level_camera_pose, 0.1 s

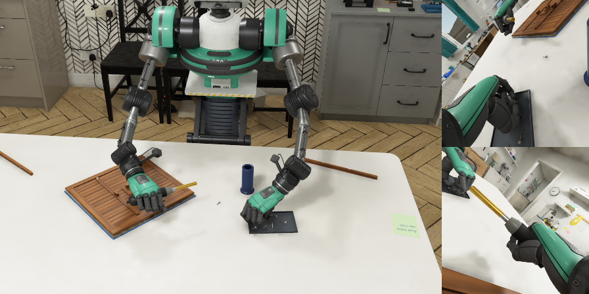R -192 972 1156, 21 91 -36, 54 -42 -73, 0, tips 36 65 102, 20 37 70, 5 35 70, -9 30 67, -21 28 66. L 106 1028 1192, -11 99 -4, 91 11 39, 5, tips 17 -33 105, 18 -62 108, 6 -44 75, -10 -40 66, -21 -39 60. Base. Camera 1027, 0 53 85, 100 0 0
R452743539521591464554458427000t500500500i500500500m500500500r500500500l500500500 L526757548489599496591511539005t500500500i500500500m500500500r500500500l500500500 B500500500

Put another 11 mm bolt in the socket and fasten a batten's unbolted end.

Rt499505497i500506486m499508486r499511483l499513480 L526758548489599496591511539007t500502501i499499499
